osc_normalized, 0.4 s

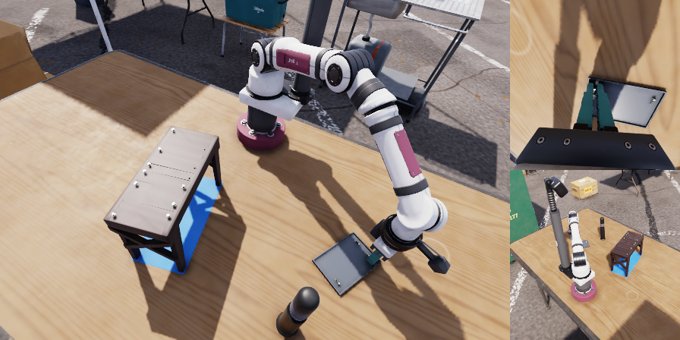R 265 463 20, -12 6 -99, 90 -42 -14, 6. Camera 645 293 619, -59 -28 -76, -49 87 7

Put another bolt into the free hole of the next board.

[0.148, -0.156, 0.143, -0.067, -0.111, 0.477, 0.91]
